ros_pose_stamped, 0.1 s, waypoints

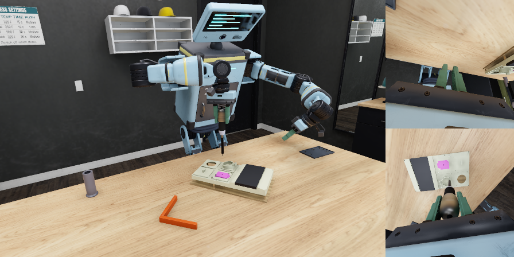R 444 -215 1027, 0 1 -100, -75 -66 -1, 34. L 458 158 874, -57 -36 -74, 38 -91 15, 12. Base. Camera 1203 -731 1294, -85 42 -31, 46 89 -5
right_pose: {position: {x: 0.4436, y: -0.2149, z: 1.0269}, orientation: {x: -0.912, y: 0.411, z: 0.001, w: 0.006}}
right_gripper: {position: 0.0344}
left_pose: {position: {x: 0.4575, y: 0.1581, z: 0.8739}, orientation: {x: 0.920, y: 0.157, z: -0.333, w: 0.139}}
left_gripper: {position: 0.0123}
base: {forward: 0.0000, left: 0.0000, turn_left: 0.000}

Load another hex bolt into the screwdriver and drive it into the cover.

right_pose: {position: {x: 0.4464, y: -0.2294, z: 1.0136}, orientation: {x: -0.912, y: 0.410, z: 0.001, w: 0.005}}
right_gripper: {position: 0.0000}
left_pose: {position: {x: 0.4603, y: 0.1815, z: 0.8670}, orientation: {x: 0.937, y: 0.140, z: -0.296, w: 0.124}}
base: {forward: 0.0000, left: -0.0004, turn_left: 0.000}
